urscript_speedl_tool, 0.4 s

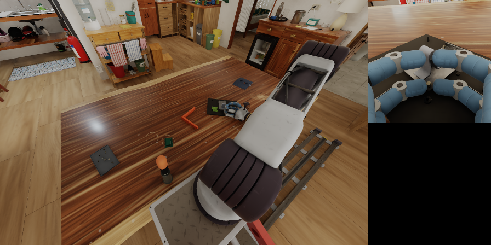R 296 583 634, -62 15 77, 78 5 63, 6, tips 18 -11 130, 18 11 131, -18 11 130, -18 -11 131. Base. Head -34 50. Camera 1378, 0 77 64, 100 0 0

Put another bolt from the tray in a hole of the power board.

speedl(in_tool([0.022, -0.001, -0.007, 0.00, 0.00, 0.00]), a=5)
rq_move(242)
set_thumb([0.000, 0.000, 0.000])
set_index([0.000, 0.000, 0.000])
set_middle([0.000, 0.000, 0.000])
set_ring([0.000, 0.000, 0.000])
set_base([0.000, 0.000, 0.000])
set_head([0.00, 0.00])
